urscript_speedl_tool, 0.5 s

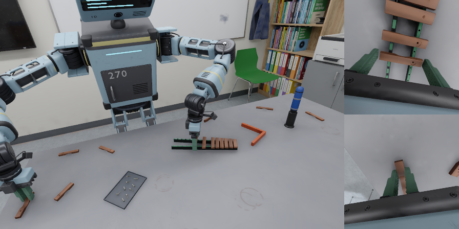R -585 569 445, 0 100 0, 98 0 19, 15. L 79 555 711, 1 100 -1, -20 -1 -98, 97. Base. Camera 585, -3 49 87, 100 7 0

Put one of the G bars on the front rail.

speedl(in_tool([0.001, 0.016, -0.038, -0.07, 0.01, -0.05]), a=5) # right
rq_move(236) # right
speedl(in_tool([-0.001, 0.002, -0.036, -0.01, -0.01, 0.00]), a=5) # left
rq_move(29) # left
set_base([0.000, 0.000, 0.000])
